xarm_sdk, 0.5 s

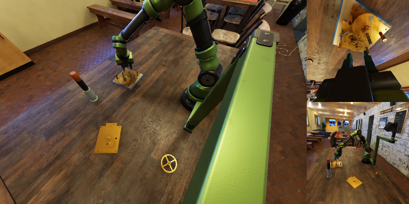R 478 55 91, 29 -29 -91, 71 70 0, 37. Camera 19 441 534, 30 -46 -83, -84 -55 0
arm.set_servo_cartesian([478.2, 55.0, 91.3, 179.9, 24.1, 134.4])
arm.set_gripper_position(331)

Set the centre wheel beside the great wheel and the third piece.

arm.set_servo_cartesian([476.4, 56.9, 125.0, 180.0, 24.0, 134.4])
arm.set_gripper_position(402)
